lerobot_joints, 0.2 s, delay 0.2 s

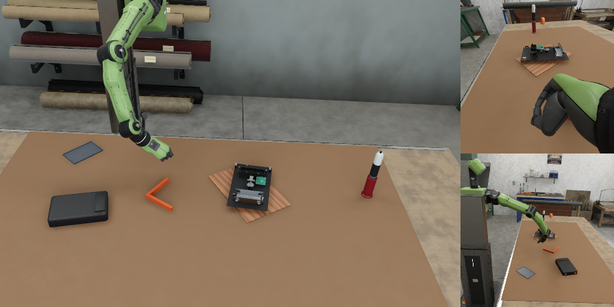R joints -56 69 59 42 110, 174 -578 855, 8 53 -84, 89 -42 -18, 0, tips 18 38 106, 19 51 108, 7 45 63, -10 43 55. Torso joints 802. Base. Camera 397 -2012 1953, 3 80 -60, 100 0 4
{"j1.pos": -56.4, "j2.pos": 69.2, "j3.pos": 58.7, "j4.pos": 42.0, "j5.pos": 110.4, "grip.pos": 0, "thumb_x.pos": 17.9, "thumb_y.pos": 38.2, "thumb_z.pos": 106.1, "index_x.pos": 19.2, "index_y.pos": 50.6, "index_z.pos": 108.0, "middle_x.pos": 6.7, "middle_y.pos": 45.2, "middle_z.pos": 62.5, "ring_x.pos": -9.9, "ring_y.pos": 42.9, "ring_z.pos": 55.5, "t1.pos": 802.4, "forward.pos": 0.0, "left.pos": 0.0, "turn_left.pos": 0.0}

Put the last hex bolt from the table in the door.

{"j1.pos": -56.4, "j2.pos": 69.3, "j3.pos": 58.8, "j4.pos": 41.8, "j5.pos": 110.5, "grip.pos": 0, "thumb_x.pos": 17.8, "thumb_y.pos": 43.9, "thumb_z.pos": 103.6, "index_x.pos": 20.2, "index_y.pos": 44.7, "index_z.pos": 104.0, "middle_x.pos": 6.7, "middle_y.pos": 44.9, "middle_z.pos": 62.7, "ring_x.pos": -9.8, "ring_y.pos": 42.3, "ring_z.pos": 56.0, "t1.pos": 802.4, "forward.pos": 33.7, "left.pos": 0.0, "turn_left.pos": 0.0}
